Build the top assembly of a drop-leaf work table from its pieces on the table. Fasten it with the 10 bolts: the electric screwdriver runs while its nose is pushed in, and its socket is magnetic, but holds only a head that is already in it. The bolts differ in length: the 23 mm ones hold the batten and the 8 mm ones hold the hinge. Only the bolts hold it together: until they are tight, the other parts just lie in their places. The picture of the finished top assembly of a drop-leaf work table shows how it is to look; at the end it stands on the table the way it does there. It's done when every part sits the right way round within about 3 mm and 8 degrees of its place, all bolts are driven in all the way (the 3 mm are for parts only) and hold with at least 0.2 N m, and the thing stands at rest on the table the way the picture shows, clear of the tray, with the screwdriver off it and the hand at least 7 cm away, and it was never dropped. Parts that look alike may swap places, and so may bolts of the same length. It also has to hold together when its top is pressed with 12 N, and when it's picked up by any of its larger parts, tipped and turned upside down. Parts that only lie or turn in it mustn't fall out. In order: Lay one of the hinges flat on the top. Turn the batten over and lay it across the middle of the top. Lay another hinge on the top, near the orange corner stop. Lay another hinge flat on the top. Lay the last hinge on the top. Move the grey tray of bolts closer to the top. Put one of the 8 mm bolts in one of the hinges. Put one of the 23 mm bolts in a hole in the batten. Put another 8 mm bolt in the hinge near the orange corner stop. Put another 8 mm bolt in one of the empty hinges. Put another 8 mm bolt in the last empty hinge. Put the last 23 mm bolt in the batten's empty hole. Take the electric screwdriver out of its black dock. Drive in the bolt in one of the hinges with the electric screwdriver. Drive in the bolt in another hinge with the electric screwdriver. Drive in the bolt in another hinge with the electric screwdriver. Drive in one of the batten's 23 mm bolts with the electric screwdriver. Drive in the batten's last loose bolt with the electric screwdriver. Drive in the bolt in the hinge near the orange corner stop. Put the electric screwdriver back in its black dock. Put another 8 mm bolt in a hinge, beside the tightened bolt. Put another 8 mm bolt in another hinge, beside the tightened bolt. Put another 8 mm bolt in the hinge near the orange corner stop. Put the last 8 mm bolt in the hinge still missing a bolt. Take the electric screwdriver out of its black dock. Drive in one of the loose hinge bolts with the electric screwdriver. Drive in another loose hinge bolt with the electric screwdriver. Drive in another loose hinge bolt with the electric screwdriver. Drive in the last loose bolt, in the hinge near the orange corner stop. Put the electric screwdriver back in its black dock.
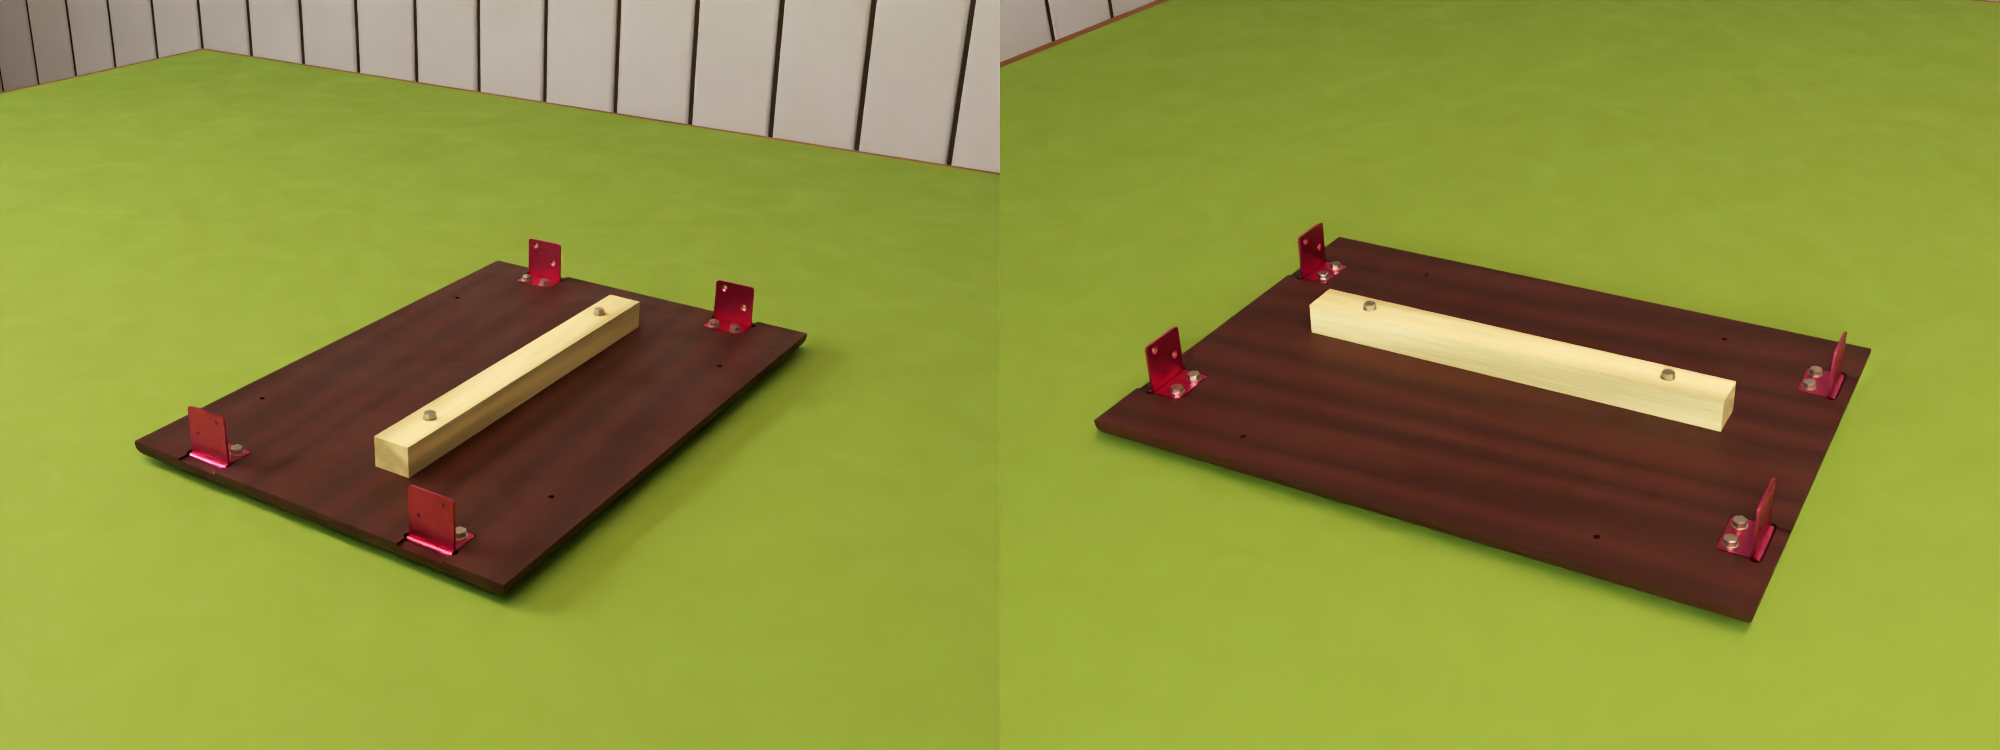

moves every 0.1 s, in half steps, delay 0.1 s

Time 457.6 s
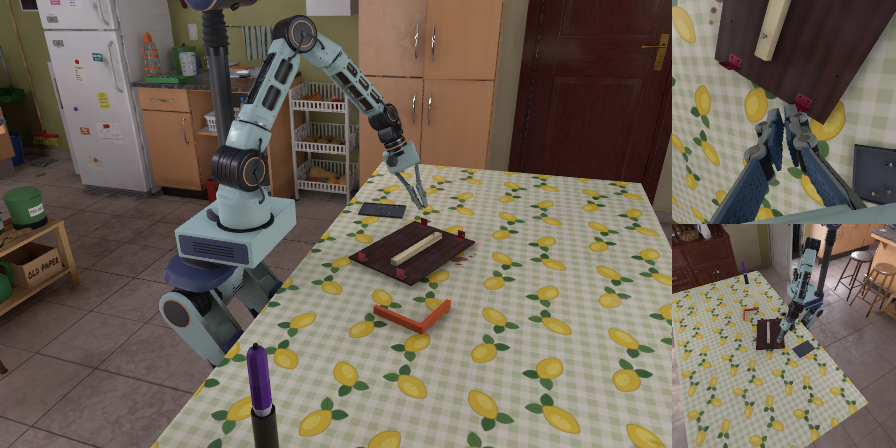C526 R562663611539591487409540511005e475539596

R544506440532540518500
R547510440531540520500
R552518437529538521500
R552528437526538521500
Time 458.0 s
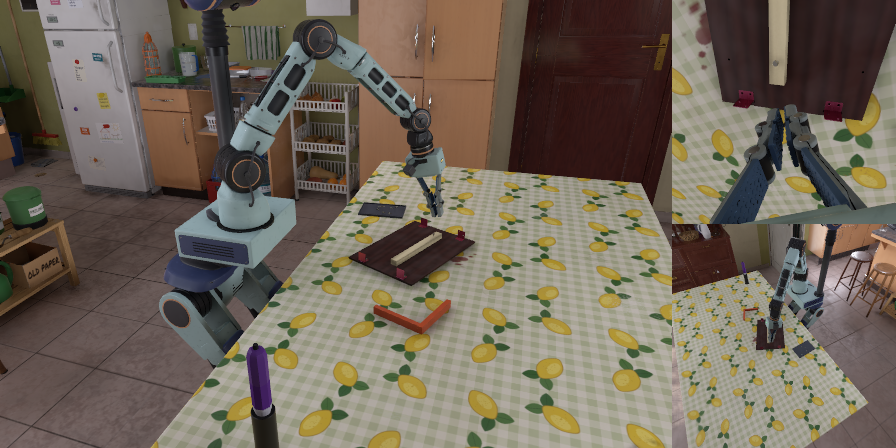C526 R571664598524597501414520546005e488541580

R543538453521532516500
R533546473513522512500
R521542489506512505500
R511530500501504501500
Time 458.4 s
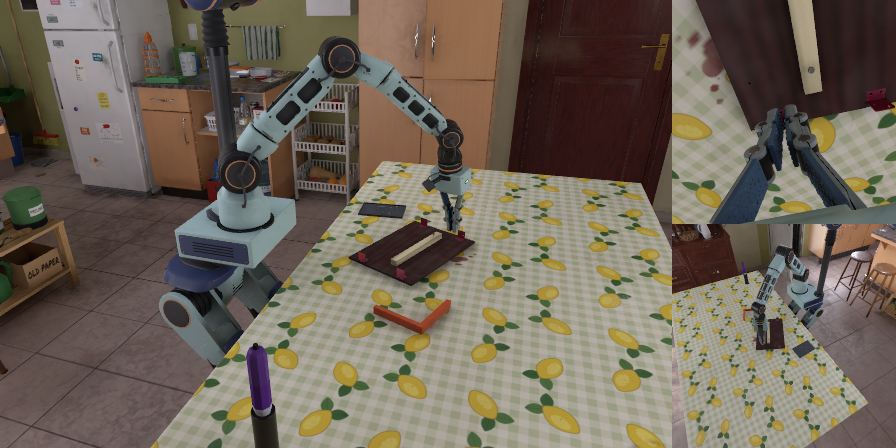C526 R581672588512598513426500567005e502551570

R503514503
hold
hold
hold
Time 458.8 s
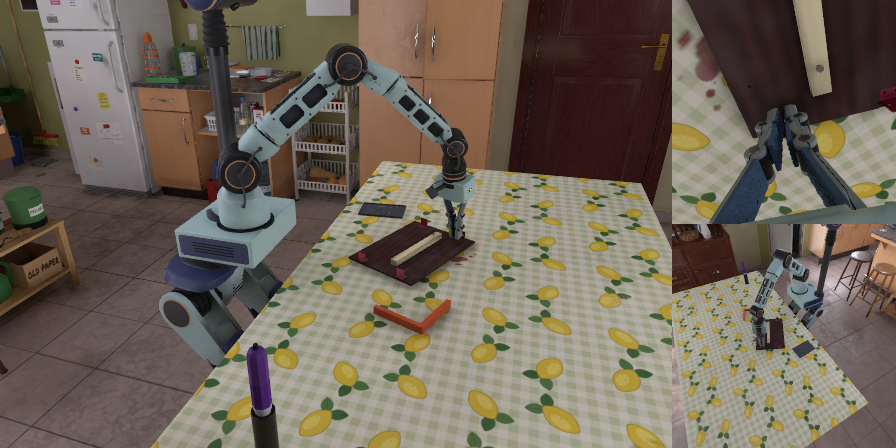C526 R582676588511598513427499569005e505554570

hold
hold
hold
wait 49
R500504500
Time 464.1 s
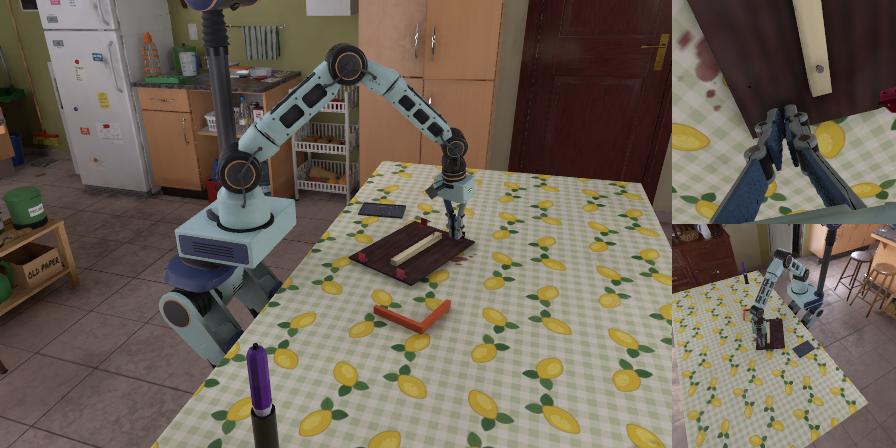C526 R582676588511598513427499569005e505554570

R500508500
R500508500
R500504500
R500502500
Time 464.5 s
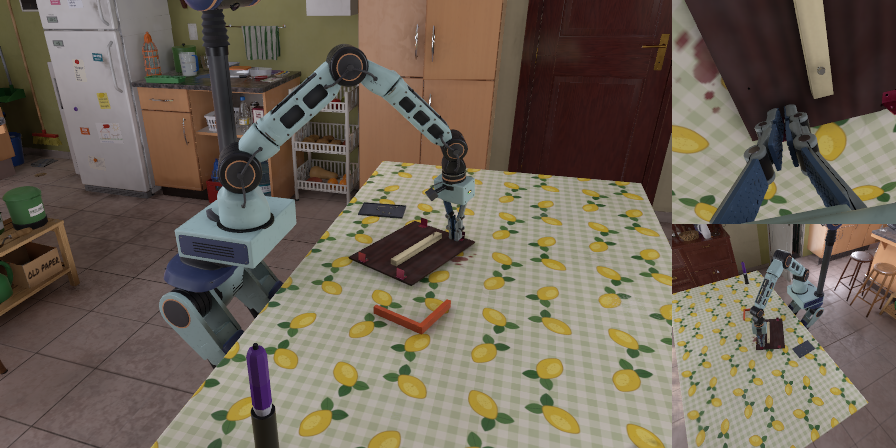C526 R582677588511598513427499569005e505554570

hold
hold
hold
R500502500
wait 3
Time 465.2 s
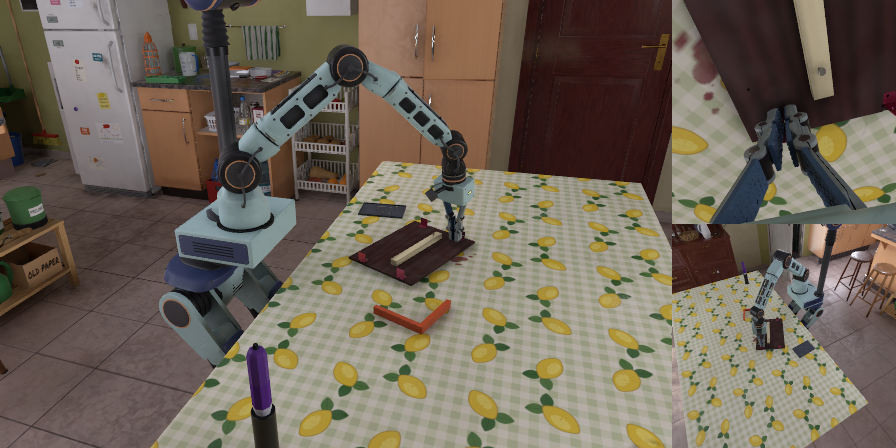C526 R582678588511598513427499569005e506554570

R499502499
R500504500
hold
hold
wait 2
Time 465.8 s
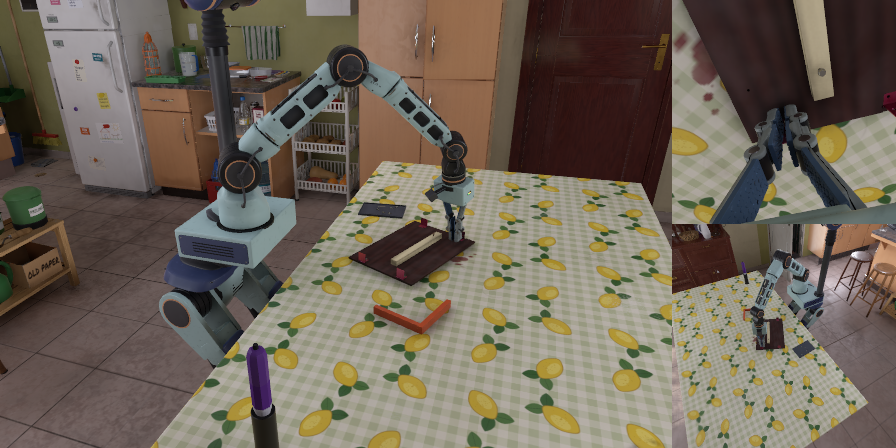C526 R582678588511598513427499569005e506555570

Re497502521
hold
R500502500
hold
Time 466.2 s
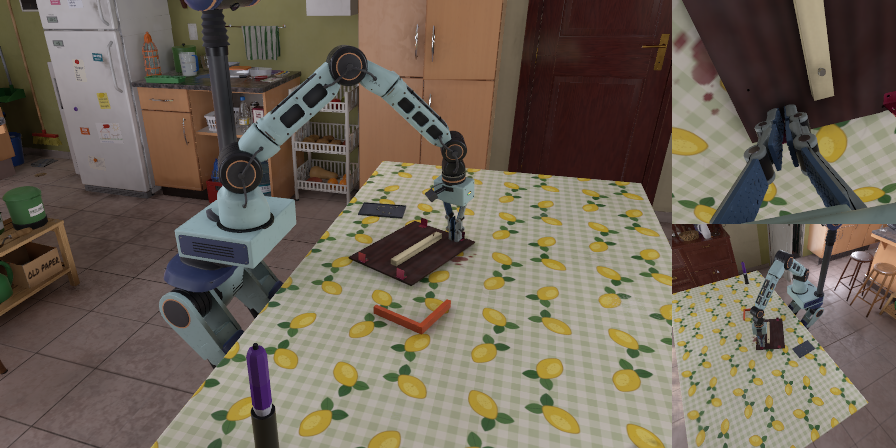C526 R582678588511598513427499569005e505555573

hold
hold
hold
hold
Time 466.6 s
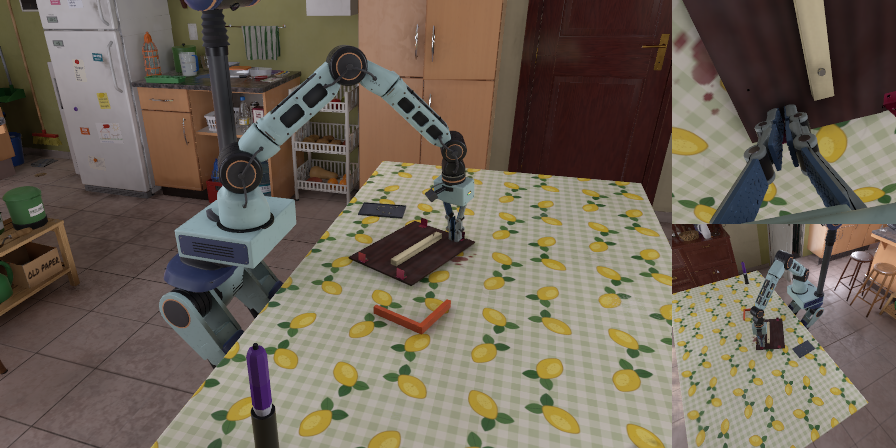C526 R582678588511598513427499569005e505555573

hold
hold
hold
hold
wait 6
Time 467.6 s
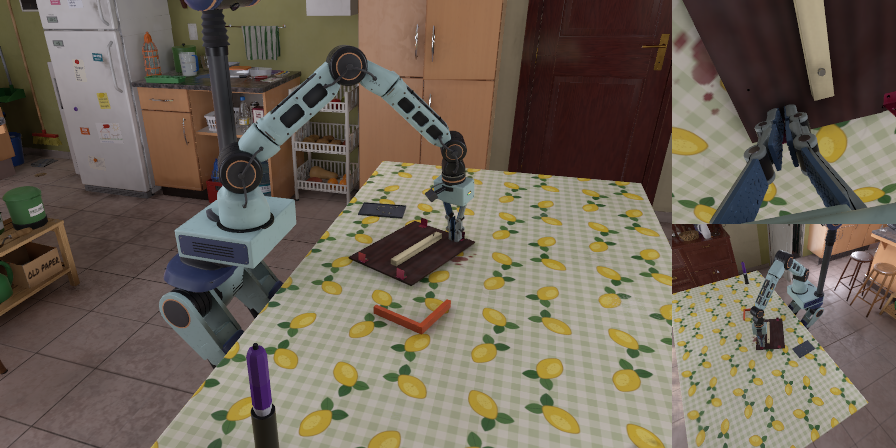C526 R582678588511598513427499569005e505555573

hold
hold
hold
hold
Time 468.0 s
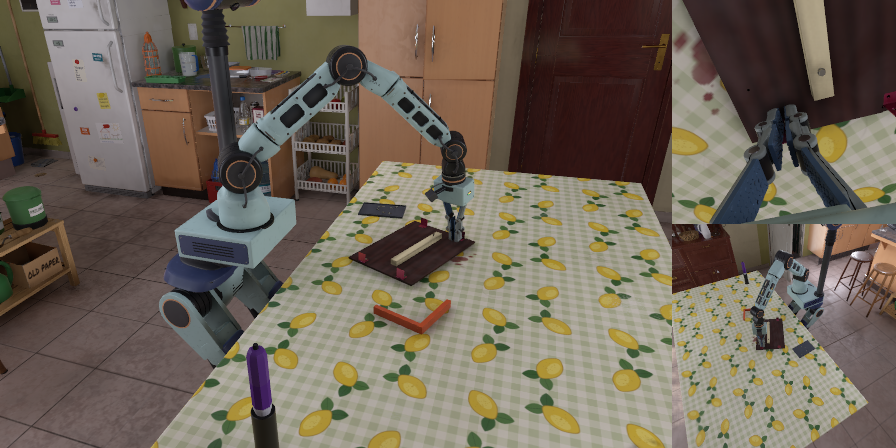C526 R582678588511598513427499569005e505555573

hold
hold
hold
hold
R500502500500500500514
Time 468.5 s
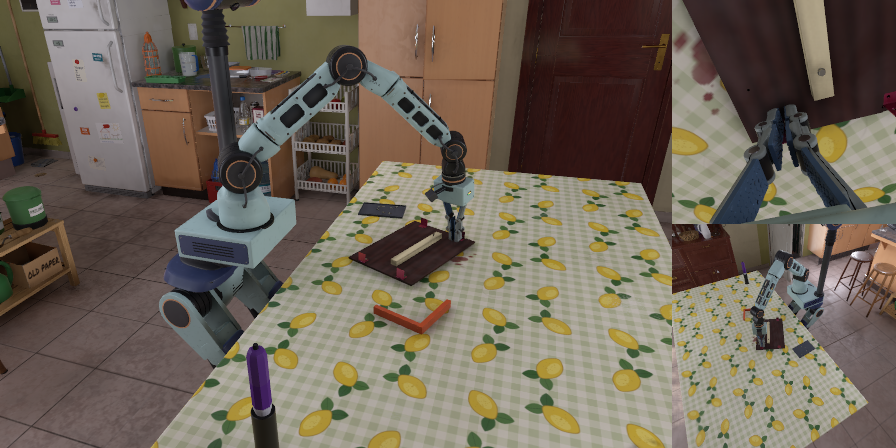C526 R582678588511598513427499569005e505555573

R500502500500500500504
R500500500
hold
hold
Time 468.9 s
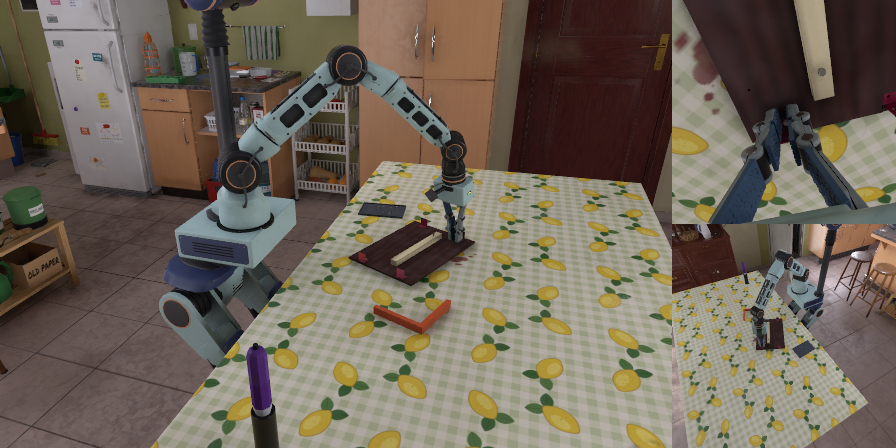C526 R582678588511598513427499569010e505555573

R500494500
R500482500
R495466506498496496500
R485454516495490493500
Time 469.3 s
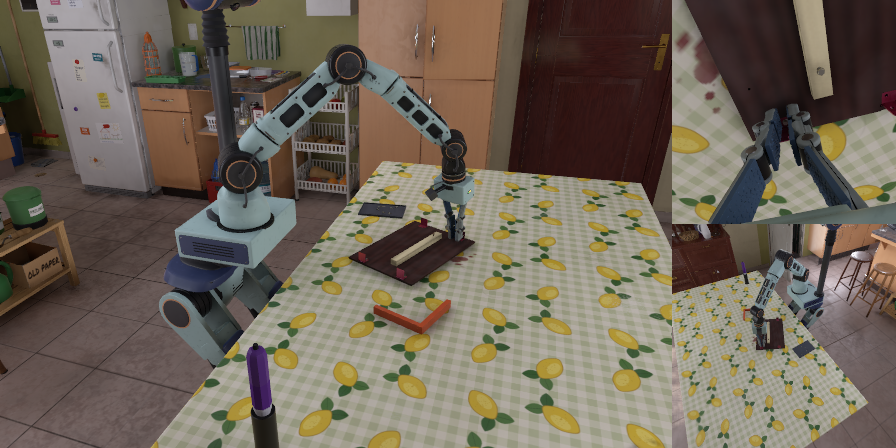C526 R582676588511598513427499569010e504554573

R470458535488478486500
R461470554481466482500
R458482564476460478500
R459490563472458477500
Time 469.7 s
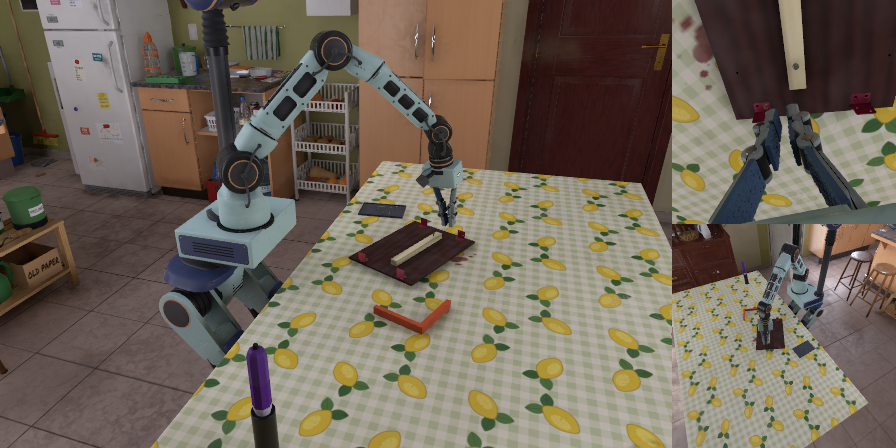C526 R576668595519598508417512555010e494545579

R459494560469456477500
R463494558468458479500
R464496554465458482500
R464498554463458485500
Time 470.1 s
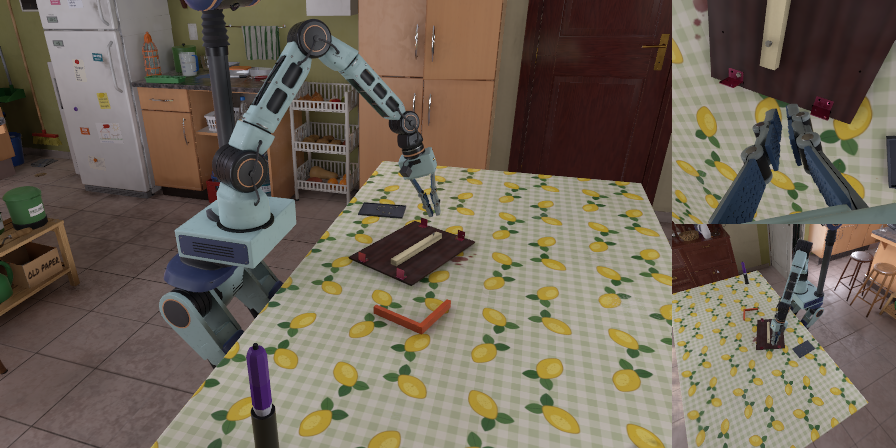C526 R568666609535593495409535521010e481542593

R464500554460460485500
R464500554460462485500
R464502554458462486500
R466502552454462488500
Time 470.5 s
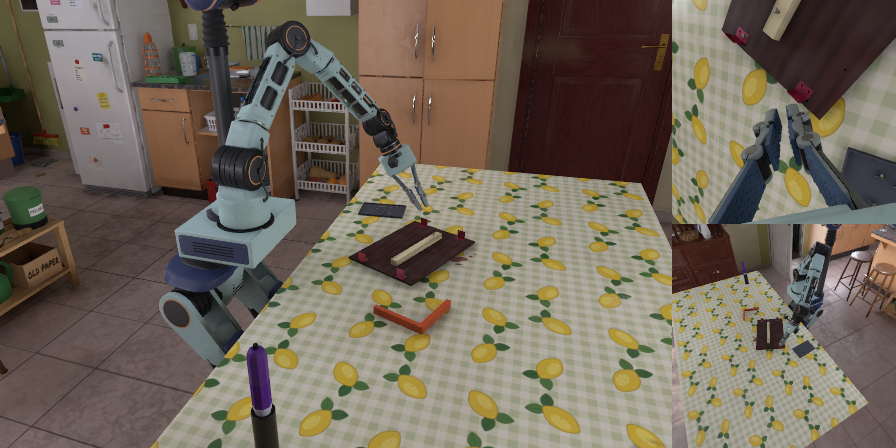C526 R560666620549585482413546480010e466546612

R464502557453464489500
R463504558451466491500e442550558
R463506558450468492500
R460508561449470494500
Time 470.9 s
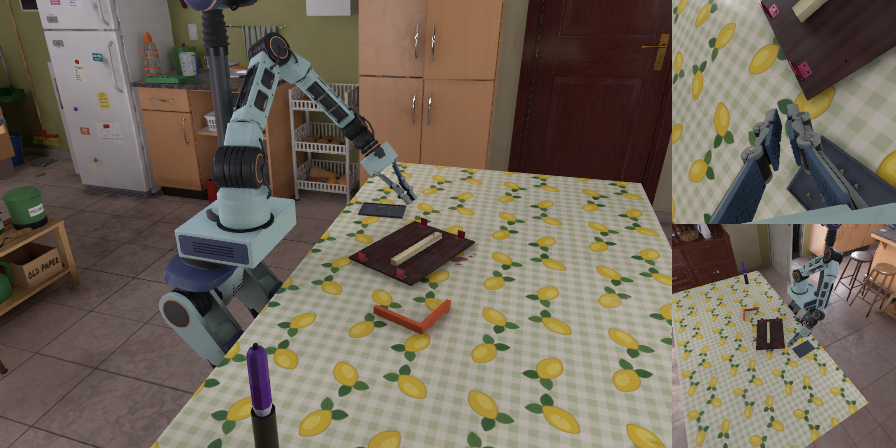C526 R553666632562573469427538443010e452555626

R460510561450474495500e476552541
R458516564450476498500e496550534
R463520558459480498500
R468524550469486499500e501550525
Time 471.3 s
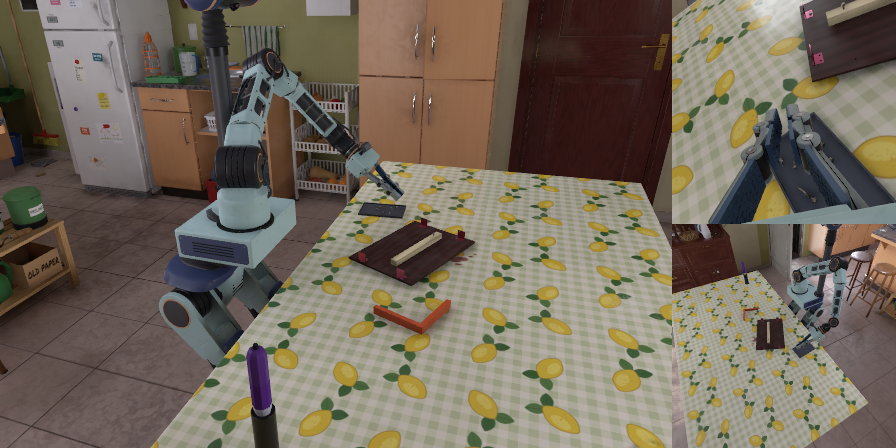C526 R544668646571557458442513419010e446566635

R481524529482492499500
R496522510
R500514500
hold
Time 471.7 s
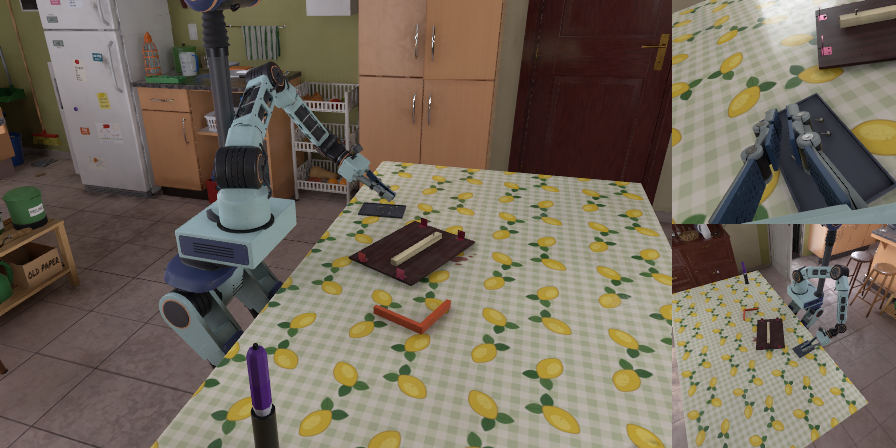C526 R540673653574549455448500414010e446575640

hold
hold
hold
hold
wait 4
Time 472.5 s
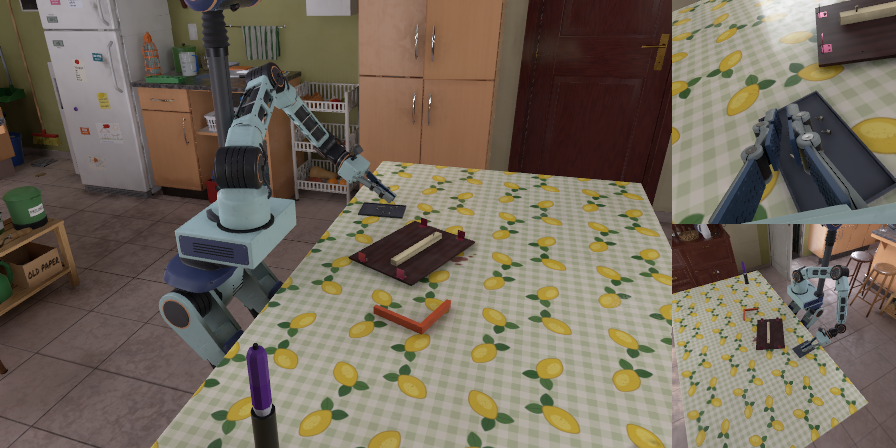C526 R540674653574550455448500414010e446575640

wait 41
R499502501
R499508501
R500512500
R500514500
R500514500
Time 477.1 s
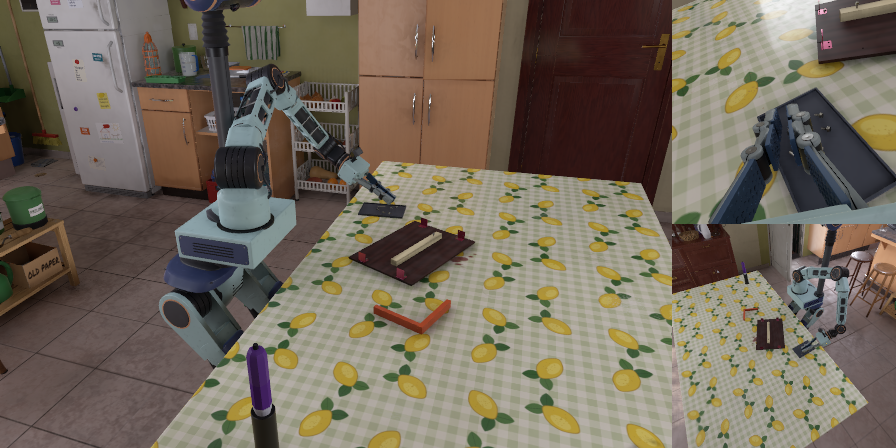C526 R540676653574550455448500414010e446576640

R500514500
R500514500
R499514499
R500512500
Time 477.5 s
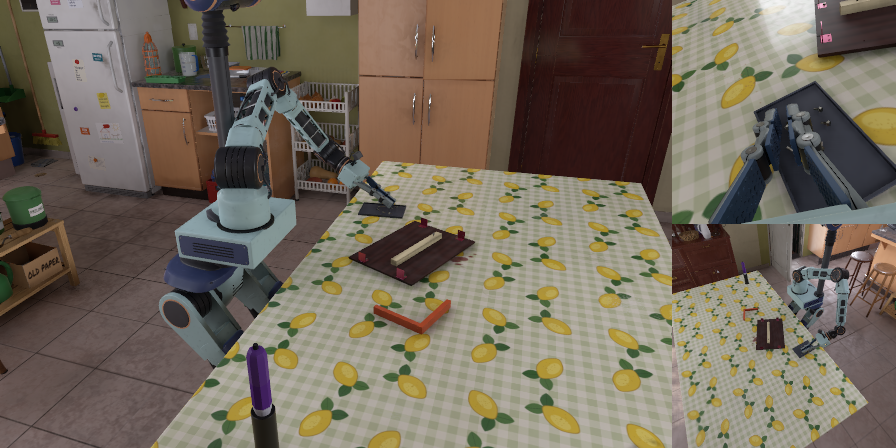C526 R539679653574550455448500414010e447579641

hold
R500502500
hold
hold
hold
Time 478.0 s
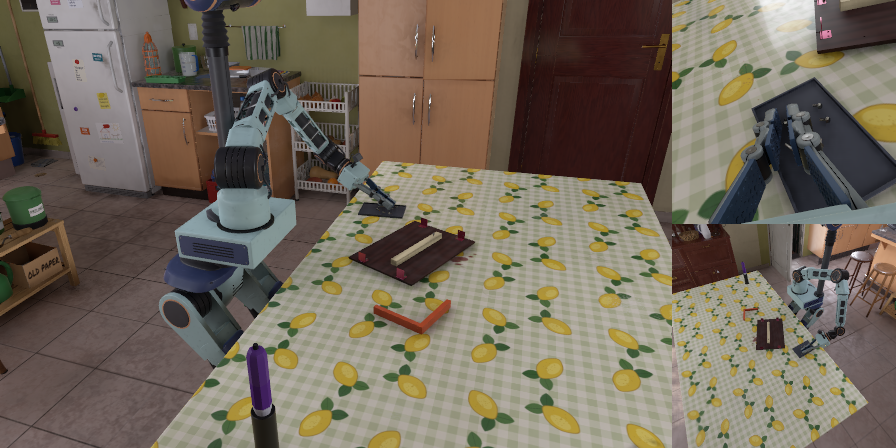C526 R539680653574550455448500414010e447580642

hold
hold
R500500500500500500490
hold
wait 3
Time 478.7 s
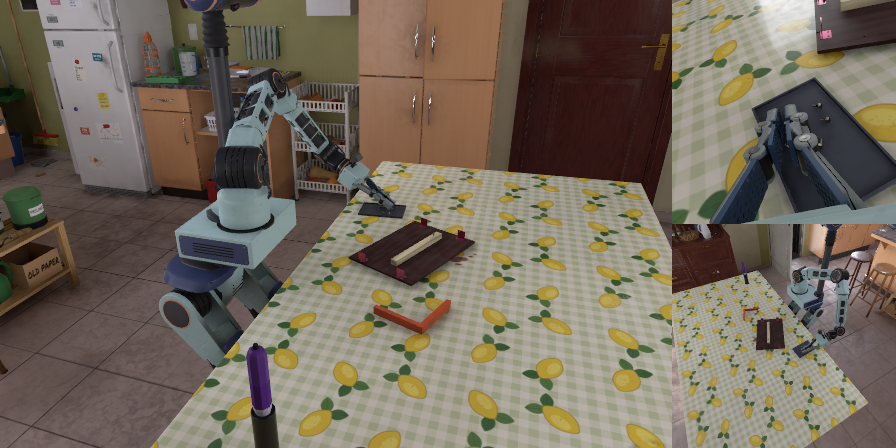C526 R539680653574550455448500414006e447580642

hold
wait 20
R500498500
R500490500
R500478500503502500500
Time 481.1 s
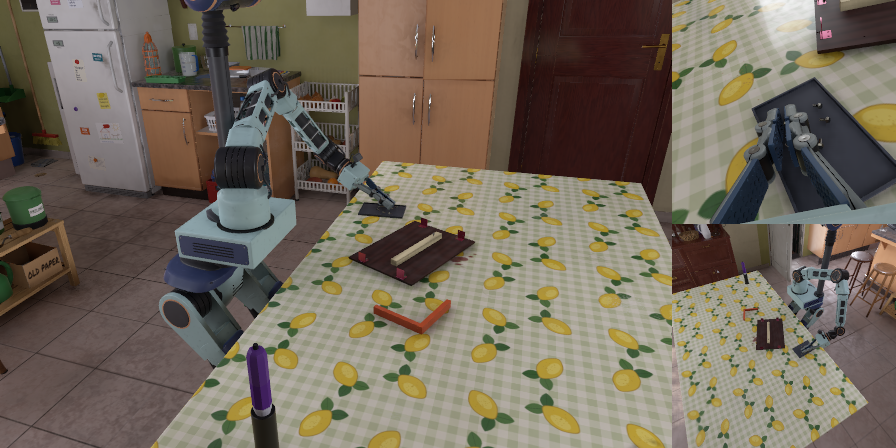C526 R539680653574550455448500414005e447580641

R502464491516506501500
R506456481528512502500
R511456470541520502500
R515460460551526503500
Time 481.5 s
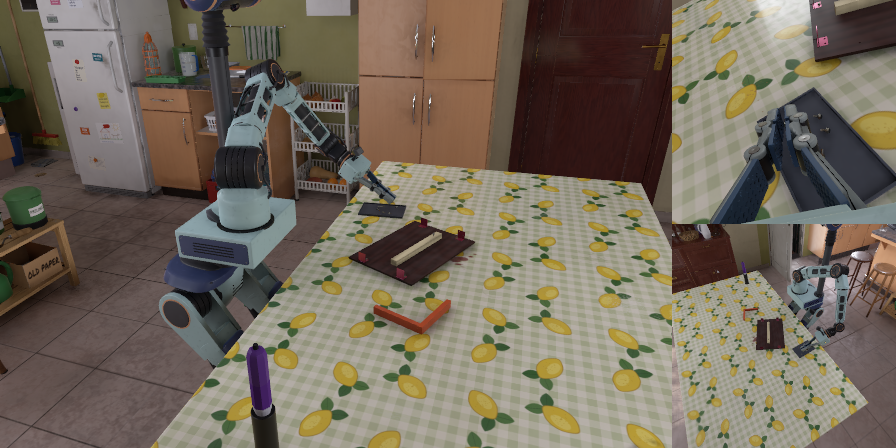C526 R540673651572555458445510417005e446571637

R518466454553530505500
R516474453551532506500
R516482455551534506500
R515486454551536509500
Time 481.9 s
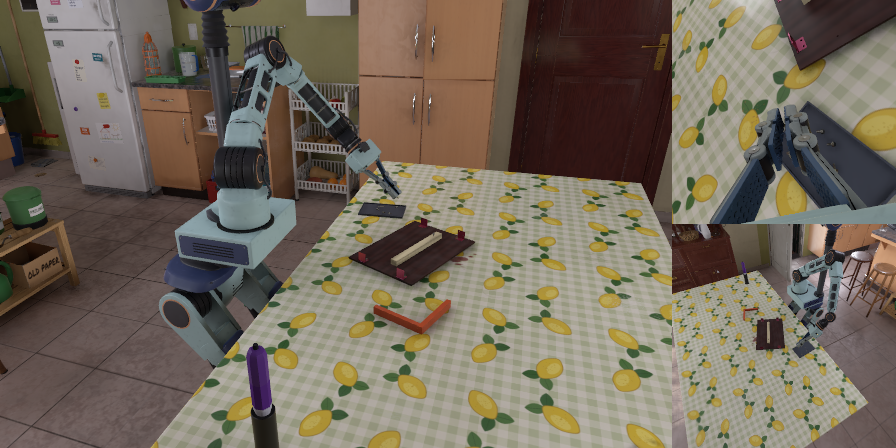C526 R543666641563571468428537441005e450554625

R516490455549538512500
R516492455546540512500
R518496457543542515500
R519498455542542517500
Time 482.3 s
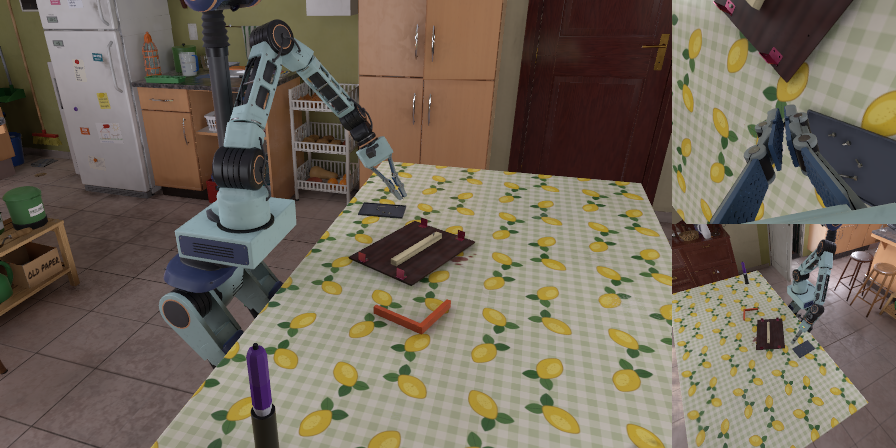C526 R546663633551583480415546475005e457543612

R518500454540542518500
R518502454539544520500
R522506452536546522500
R523512451534546523500
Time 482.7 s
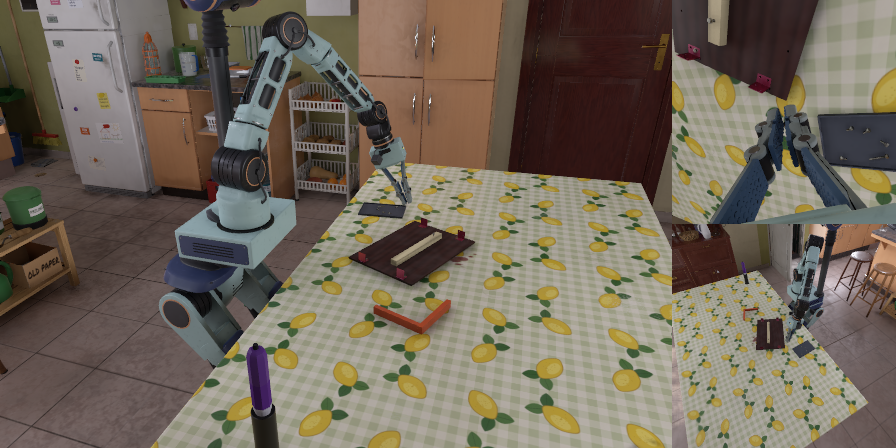C526 R550663622534594495409535523005e468538597

R522520452531544526500
R522530458528544526500
R521540474522536520500
R516544488513526515500
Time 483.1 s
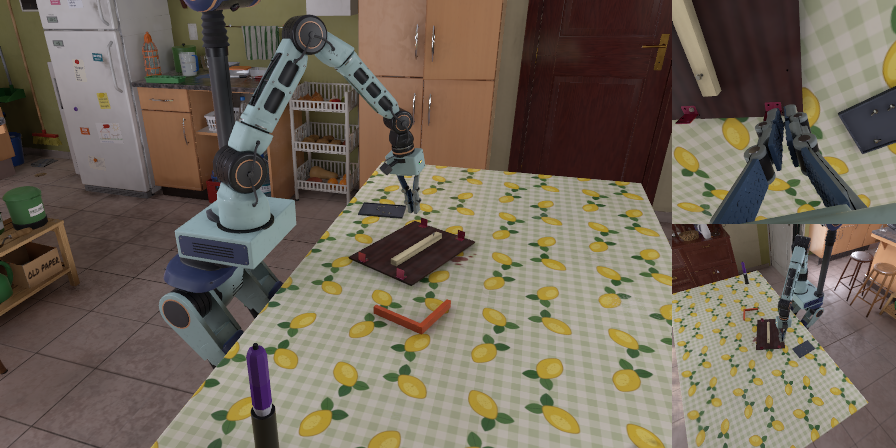C526 R555668612517598509420509559005e482539585

R511538497506514508500
R507524501
R501512501
hold
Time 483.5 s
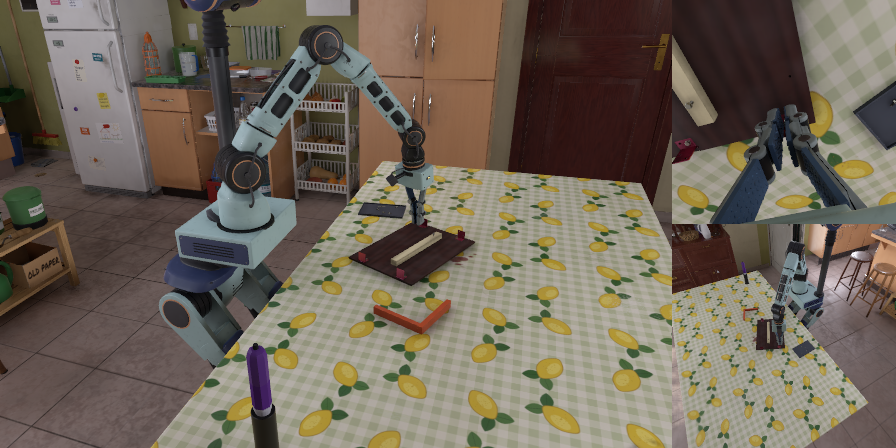C526 R558675611512598514427499569005e490544583

hold
hold
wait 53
R501502501
R503504500
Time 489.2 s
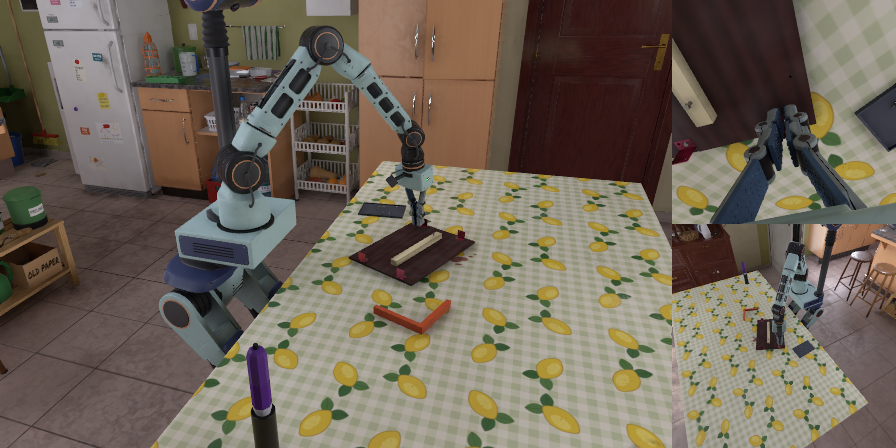C526 R558676611512598514427499569005e490544584

R503506500
R501504501
R501504501
hold
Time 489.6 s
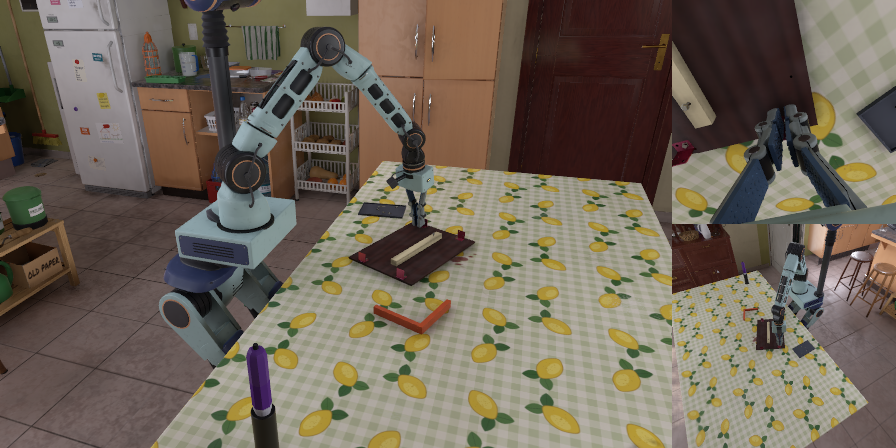C526 R558677611512598514427499569005e491545584

R500502500
R500502500
hold
hold
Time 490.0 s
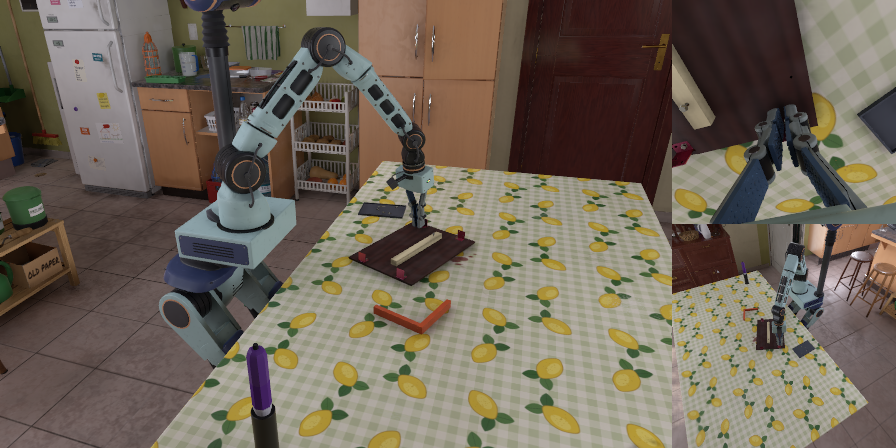C526 R558678611512598514427499569005e491545584

hold
R500502500
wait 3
R500502500
hold
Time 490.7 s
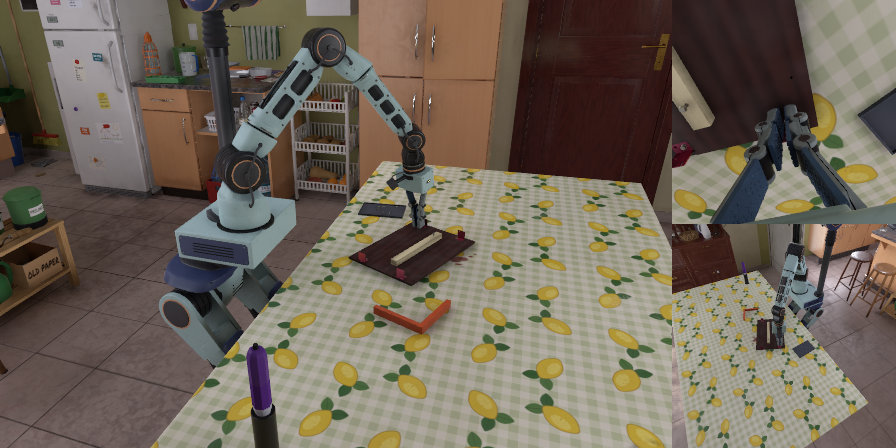C526 R558678611512598514427499569005e491545584

R500502500
R500502500
hold
hold
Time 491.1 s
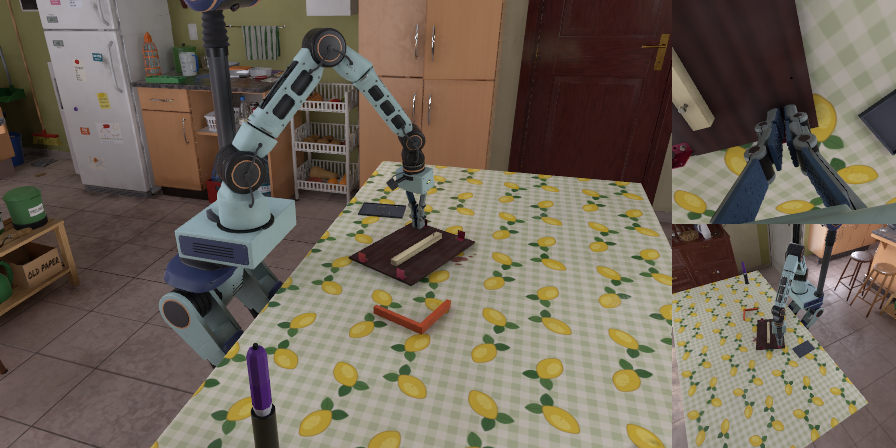C526 R558678611512598514427499569005e492546584

hold
Re494502522
hold
R500502500500500500500
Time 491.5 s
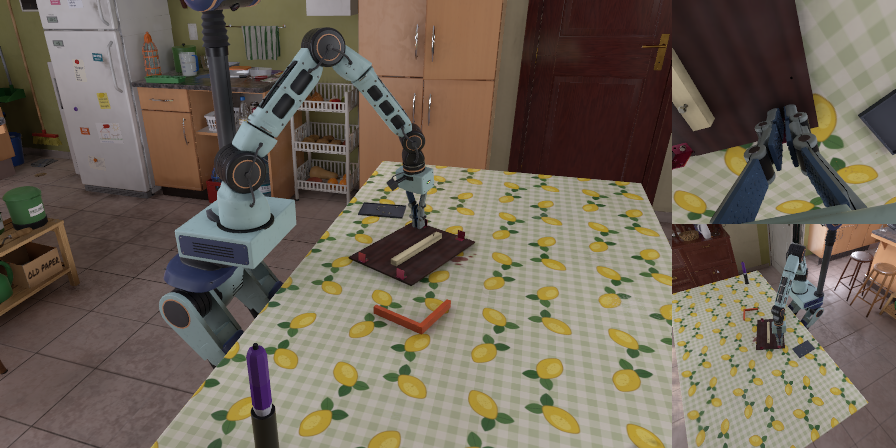C526 R558678611512598514427499569005e491546586

hold
hold
hold
hold
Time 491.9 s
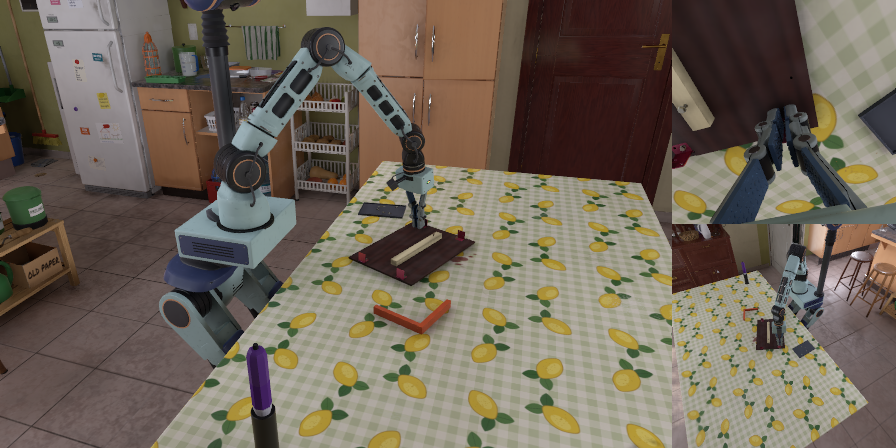C526 R558678611512598514427499569005e491546587

hold
hold
hold
hold
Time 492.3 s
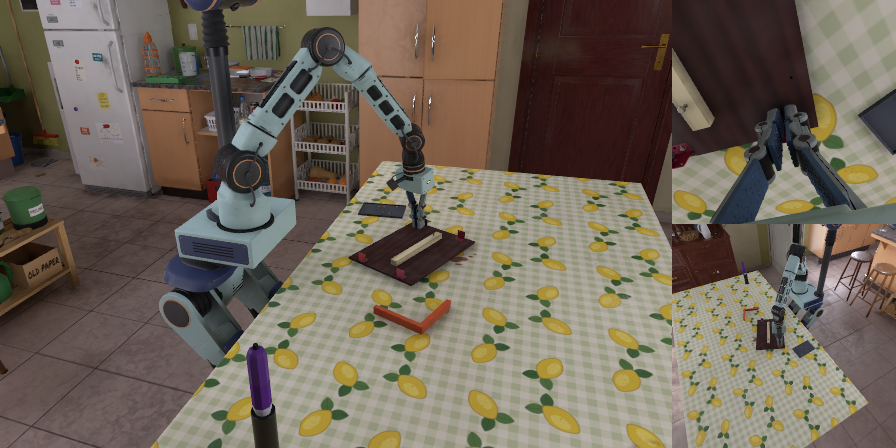C526 R558678611512598514427499569005e491546587

hold
hold
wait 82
R500502500500500500514
R500500500500500500504
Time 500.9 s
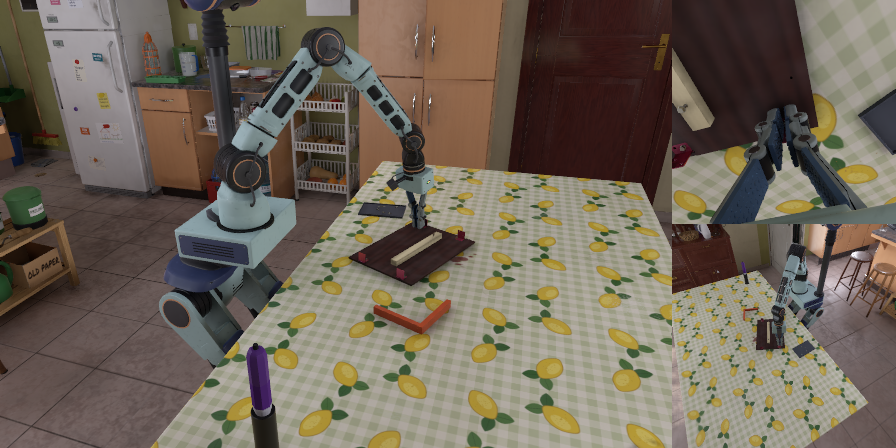C526 R558678611512598514427499569005e491546587

hold
hold
R500498500
R500488497
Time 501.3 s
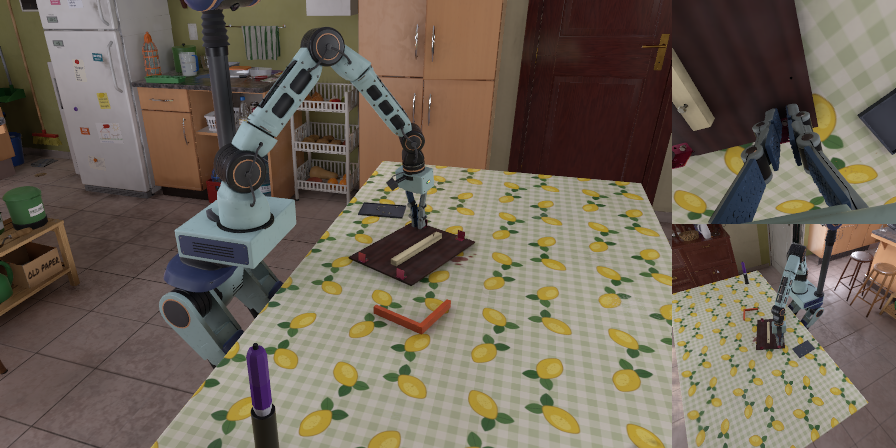C526 R558678611512598514427499569010e491546587

R499474499501498499500
R494456500503490497500
R487446505504478493500
R480450519508462485500
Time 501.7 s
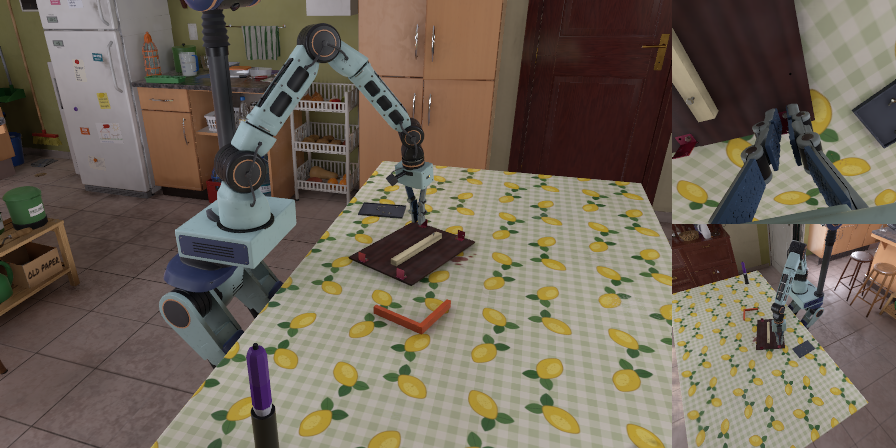C526 R558673611513598515425499566010e488542584

R472460531512448481500
R469472537510444477500
R471482538509446473500
R469488540504446469500
